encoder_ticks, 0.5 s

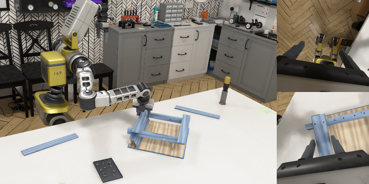R joints 108 115 -104 110 -78 79 -51, 293 -480 101, 29 29 -91, 71 -70 0, 49. L joints 123 37 -73 105 -52 115 -99, 314 134 370, 0 0 -100, 1 -100 0, 110. Torso joints 312. Base. Camera -563 -1722 944, 49 76 -42, 85 -52 7
3275,3356,869,3301,1166,2952,1473,49,3443,2466,1213,3239,1456,3355,924,110,312,0,0,2048

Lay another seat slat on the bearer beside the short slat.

3274,3355,919,3301,1181,2997,1496,49,3443,2466,1213,3239,1456,3355,925,110,312,0,0,2048
